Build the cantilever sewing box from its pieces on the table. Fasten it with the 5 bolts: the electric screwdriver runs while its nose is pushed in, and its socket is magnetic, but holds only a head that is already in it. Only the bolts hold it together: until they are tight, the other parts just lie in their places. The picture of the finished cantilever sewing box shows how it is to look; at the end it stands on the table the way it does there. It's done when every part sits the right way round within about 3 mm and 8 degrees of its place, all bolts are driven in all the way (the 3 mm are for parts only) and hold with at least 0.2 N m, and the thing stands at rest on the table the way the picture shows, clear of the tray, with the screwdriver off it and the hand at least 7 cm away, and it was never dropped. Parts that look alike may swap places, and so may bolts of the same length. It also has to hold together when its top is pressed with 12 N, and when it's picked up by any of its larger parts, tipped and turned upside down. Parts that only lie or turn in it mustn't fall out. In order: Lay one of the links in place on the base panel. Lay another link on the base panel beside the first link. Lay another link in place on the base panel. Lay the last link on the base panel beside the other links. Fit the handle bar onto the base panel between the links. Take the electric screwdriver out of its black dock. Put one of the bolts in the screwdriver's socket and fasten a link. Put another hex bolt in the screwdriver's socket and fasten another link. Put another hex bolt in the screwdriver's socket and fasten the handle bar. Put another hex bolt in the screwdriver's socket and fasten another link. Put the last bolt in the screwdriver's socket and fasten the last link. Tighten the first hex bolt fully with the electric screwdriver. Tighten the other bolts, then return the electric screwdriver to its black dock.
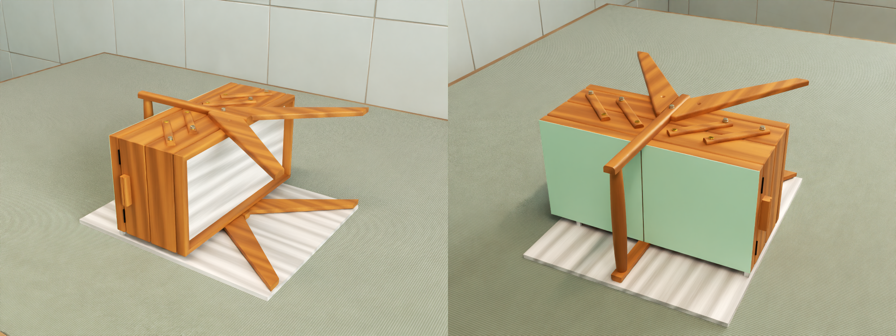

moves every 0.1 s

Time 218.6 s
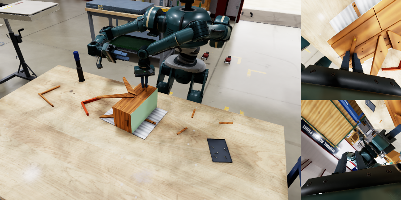C537 R471622500590501457521586546026e428628598 L493674509501600499402501479010e557584494

L501501500500501501500
L500501500
L500502500500500500500
L500502501
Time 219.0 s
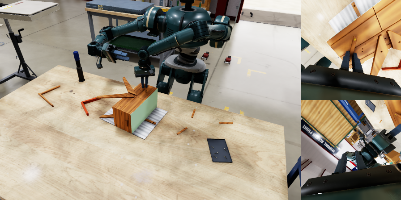C537 R471621500590501457521586546026e428628598 L493675509500600499402500480010e557584494

L500502501
hold
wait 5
L500501500
L500500499501500500515
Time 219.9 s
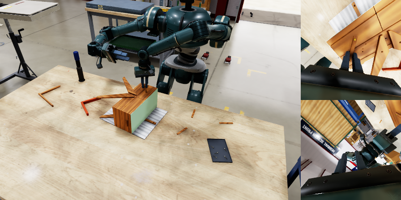C537 R471621501590501457521586546026e428628598 L493675509500600498402500480010e557584494

L500500499501500500508
hold
hold
hold
